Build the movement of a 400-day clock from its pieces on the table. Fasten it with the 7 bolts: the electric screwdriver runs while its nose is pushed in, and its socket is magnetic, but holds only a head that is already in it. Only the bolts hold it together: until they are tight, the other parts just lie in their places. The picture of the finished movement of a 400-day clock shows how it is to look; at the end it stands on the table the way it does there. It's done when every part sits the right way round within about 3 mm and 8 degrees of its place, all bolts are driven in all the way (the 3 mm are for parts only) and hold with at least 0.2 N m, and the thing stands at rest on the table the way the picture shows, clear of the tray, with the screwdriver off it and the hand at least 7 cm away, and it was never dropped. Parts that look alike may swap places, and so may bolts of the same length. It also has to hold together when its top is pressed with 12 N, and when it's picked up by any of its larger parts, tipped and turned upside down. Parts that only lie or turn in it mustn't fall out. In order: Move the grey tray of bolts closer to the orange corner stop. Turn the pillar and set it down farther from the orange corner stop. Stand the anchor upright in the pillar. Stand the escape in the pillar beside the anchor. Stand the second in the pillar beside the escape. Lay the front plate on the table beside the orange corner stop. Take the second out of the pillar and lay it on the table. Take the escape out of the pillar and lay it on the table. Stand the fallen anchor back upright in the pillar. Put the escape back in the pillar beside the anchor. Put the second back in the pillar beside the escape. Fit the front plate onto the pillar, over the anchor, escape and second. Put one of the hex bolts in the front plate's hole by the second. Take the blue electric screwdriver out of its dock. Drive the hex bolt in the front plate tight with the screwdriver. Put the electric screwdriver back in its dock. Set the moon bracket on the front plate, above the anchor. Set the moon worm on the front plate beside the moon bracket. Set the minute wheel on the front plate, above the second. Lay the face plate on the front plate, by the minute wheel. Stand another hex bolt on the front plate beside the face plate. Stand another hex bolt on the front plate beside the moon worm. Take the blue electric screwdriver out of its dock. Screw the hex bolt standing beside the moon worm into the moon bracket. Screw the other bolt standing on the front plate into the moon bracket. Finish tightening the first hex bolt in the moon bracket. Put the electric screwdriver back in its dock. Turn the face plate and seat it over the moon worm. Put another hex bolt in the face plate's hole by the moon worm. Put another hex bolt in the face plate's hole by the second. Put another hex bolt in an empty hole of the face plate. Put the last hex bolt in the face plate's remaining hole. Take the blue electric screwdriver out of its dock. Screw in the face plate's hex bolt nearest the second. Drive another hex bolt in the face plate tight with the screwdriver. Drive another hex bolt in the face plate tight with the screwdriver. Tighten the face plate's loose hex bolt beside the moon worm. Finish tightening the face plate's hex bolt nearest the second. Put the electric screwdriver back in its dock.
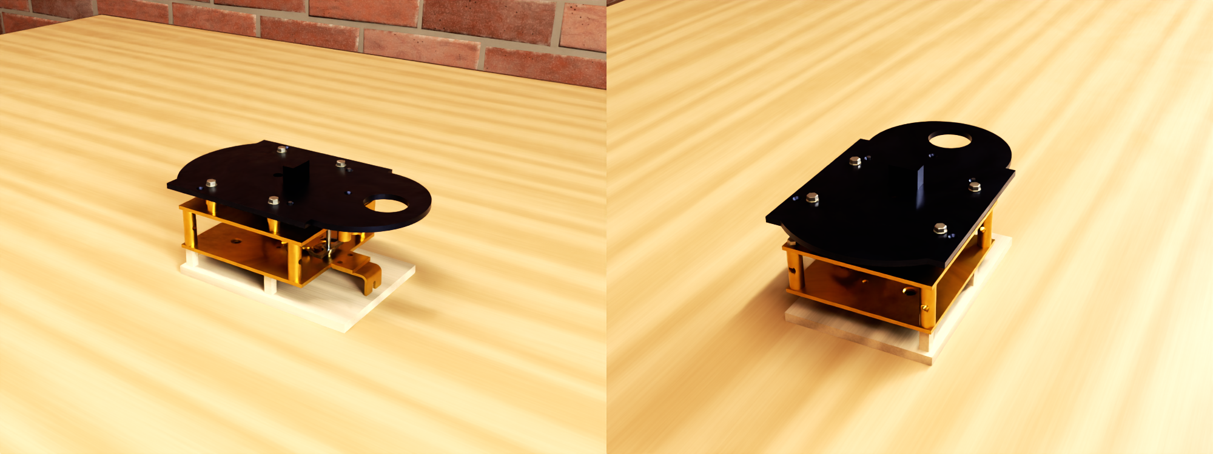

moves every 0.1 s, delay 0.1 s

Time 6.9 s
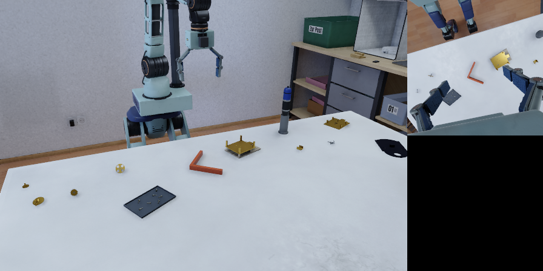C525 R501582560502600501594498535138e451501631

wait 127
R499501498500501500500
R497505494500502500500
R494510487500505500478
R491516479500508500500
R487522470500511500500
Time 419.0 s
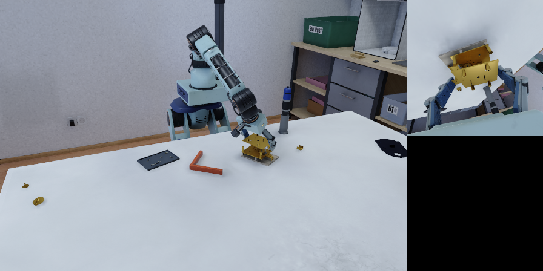C525 R558646547529581551423489562112e500551582

R500506499
R500504500
R500502500
hold
hold
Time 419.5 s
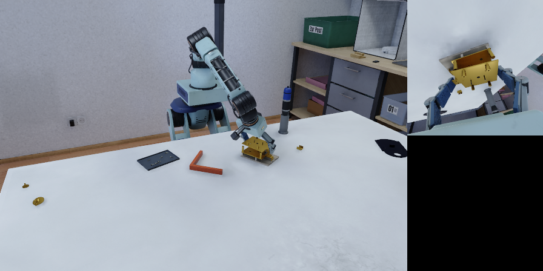C525 R558649546529582550423489563112e501552581

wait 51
R500500500
R500502500
R500503500
hold
hold
hold
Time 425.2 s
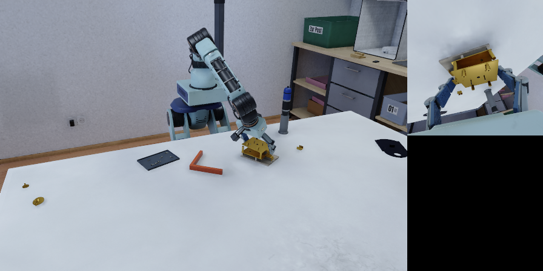C525 R558650546529582550423489563112e501553581

hold
hold
hold
hold
hold
hold
hold
hold
hold
hold
hold
hold
hold
hold
hold
hold
hold
hold
hold
hold
hold
hold
hold
hold
hold
hold
hold
hold
hold
hold
hold
hold
hold
hold
hold
hold
hold
R500500500
hold
hold
hold
hold
hold
hold
hold
hold
hold
hold
hold
hold
hold
hold
hold
hold
hold
hold
hold
hold
hold
hold
hold
hold
hold
hold
hold
hold
hold
hold
hold
hold
hold
hold
hold
hold
R500500500
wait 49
R501499501
hold
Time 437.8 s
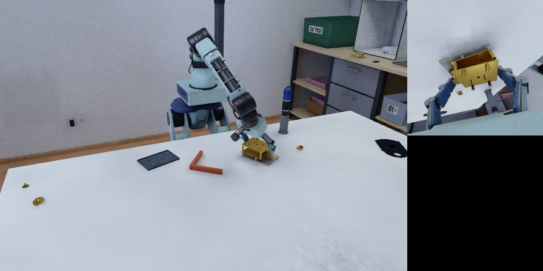C525 R558650546529582550423489563112e501553581

R501499501
R501499501
hold
R501499501
R501499500
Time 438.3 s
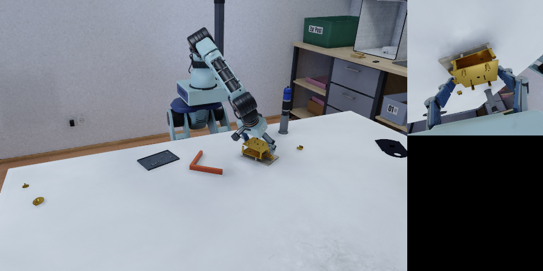C525 R558650547529582550423489563112e501553581

R501499500
hold
hold
hold
hold
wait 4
